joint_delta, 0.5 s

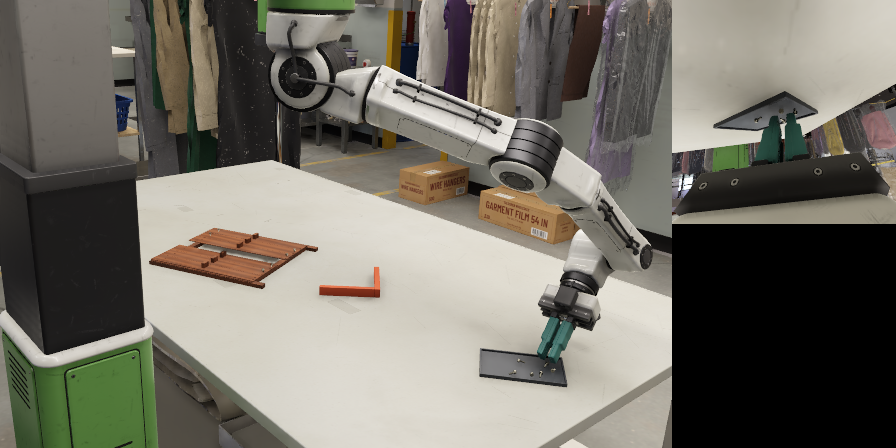R joints 59 77 -130 53 -88 96 -13, 629 -321 29, -72 -14 -68, 19 -98 -1, 10. Torso joints 462. Base. Camera -408 -952 644, 61 73 -32, 77 -64 3

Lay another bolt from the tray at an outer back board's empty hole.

R489489496479498501492500 B500500500
